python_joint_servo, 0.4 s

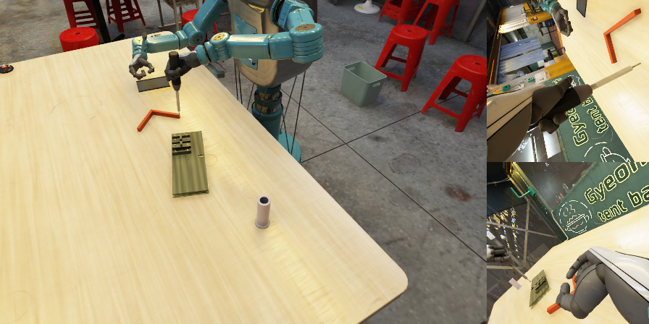R joints 41 14 -11 67 95 -70 5, 572 -80 129, -33 92 -19, 94 33 -4, 4, tips 18 33 106, 18 60 108, 6 44 74. L joints 118 64 -117 126 11 -44 18, 595 254 273, 84 37 -40, -42 91 -4, 0, tips 67 -96 78, 21 -31 71, 5 -29 60. Torso joints 253. Base. Camera 839 1182 833, -36 -61 -71, -87 50 1
right.servo_j([0.721, 0.248, -0.194, 1.165, 1.651, -1.214, 0.094])
right.gripper.move(0.004)
right.move_thumb(0.018, 0.033, 0.106)
right.move_index(0.018, 0.060, 0.108)
right.move_middle(0.006, 0.044, 0.074)
left.servo_j([2.058, 1.119, -2.044, 2.203, 0.196, -0.762, 0.313])
left.gripper.move(0.000)
left.move_thumb(0.067, -0.096, 0.078)
left.move_index(0.021, -0.031, 0.071)
left.move_middle(0.005, -0.029, 0.060)
torso.move(0.253)
base.move(0.000, 0.000, 0.000)

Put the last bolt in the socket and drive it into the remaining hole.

right.servo_j([0.720, 0.245, -0.193, 1.155, 1.653, -1.215, 0.084])
right.move_middle(0.006, 0.044, 0.073)
left.servo_j([1.994, 1.139, -2.063, 2.142, 0.193, -0.874, 0.306])
left.move_thumb(0.065, -0.096, 0.080)
left.move_index(0.021, -0.031, 0.065)
left.move_middle(0.005, -0.035, 0.057)
torso.move(0.255)
